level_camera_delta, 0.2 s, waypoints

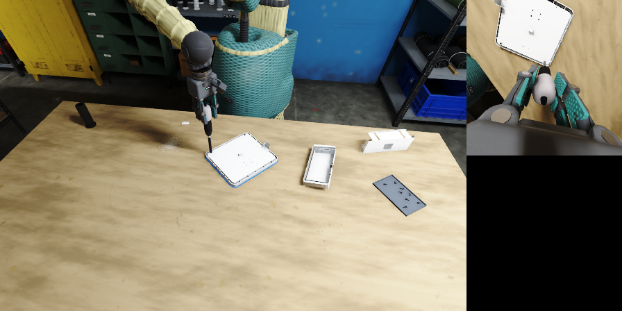R -95 538 697, 2 100 2, -73 3 -68, 33. Base. Camera 750, 0 73 68, 100 1 0

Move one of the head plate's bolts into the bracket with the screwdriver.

R499498499500482501468 B500500500
